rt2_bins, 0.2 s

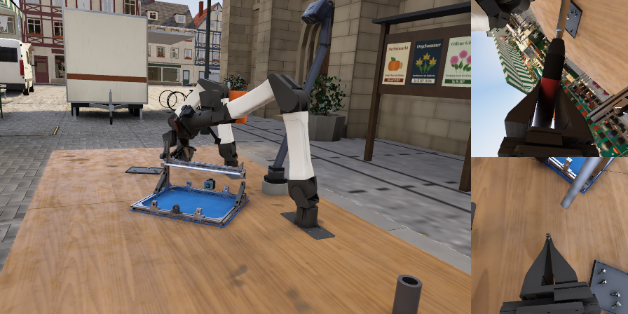R 255 -307 56, 13 69 -71, 95 12 29, 2. L 323 -182 206, 55 -80 -24, 54 56 -63, 31. Camera 655 1112 408, -39 -90 -21, -92 39 5

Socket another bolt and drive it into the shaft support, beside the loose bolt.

0 127 132 130 138 143 108 255 128 128 128 128 128 128 184
